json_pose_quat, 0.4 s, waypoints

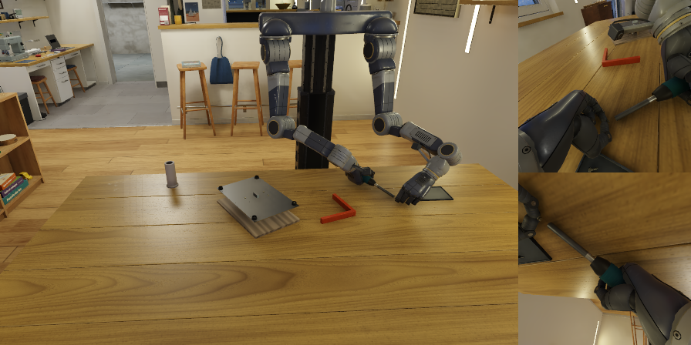R 301 159 43, -59 81 -3, -7 -8 -99, 0, tips 35 64 103, 20 38 68, 5 37 68, -9 33 64, -21 30 61. L 466 216 -4, -30 -27 -91, -66 75 -1, 0, tips 17 -39 106, 19 -51 108, 7 -45 63, -10 -43 56, -22 -42 51. Base. Camera 1568 -333 677, -90 3 -44, 4 100 -2
{"right": {"position": [0.301, 0.159, 0.043], "rotation": [0.651, -0.693, -0.186, 0.250], "gripper": 0.000, "thumb": [0.035, 0.064, 0.103], "index": [0.020, 0.038, 0.068], "middle": [0.005, 0.037, 0.068], "ring": [-0.009, 0.033, 0.064], "little": [-0.021, 0.030, 0.061]}, "left": {"position": [0.466, 0.216, -0.004], "rotation": [0.193, 0.344, -0.916, 0.076], "gripper": 0.000, "thumb": [0.017, -0.039, 0.106], "index": [0.019, -0.051, 0.108], "middle": [0.007, -0.045, 0.063], "ring": [-0.010, -0.043, 0.056], "little": [-0.022, -0.042, 0.051]}, "base": [0.000, 0.000, 0.000]}

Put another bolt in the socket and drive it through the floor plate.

{"right": {"position": [0.308, 0.166, 0.044], "rotation": [0.649, -0.694, -0.184, 0.251], "thumb": [0.034, 0.065, 0.102], "index": [0.021, 0.045, 0.058], "middle": [0.005, 0.043, 0.058], "ring": [-0.009, 0.042, 0.050], "little": [-0.022, 0.040, 0.050]}, "left": {"position": [0.465, 0.215, -0.006], "rotation": [0.195, 0.344, -0.915, 0.076], "thumb": [0.020, -0.057, 0.094], "index": [0.023, -0.036, 0.096], "ring": [-0.010, -0.043, 0.057], "little": [-0.021, -0.042, 0.051]}, "base": [0.000, 0.001, 0.000]}
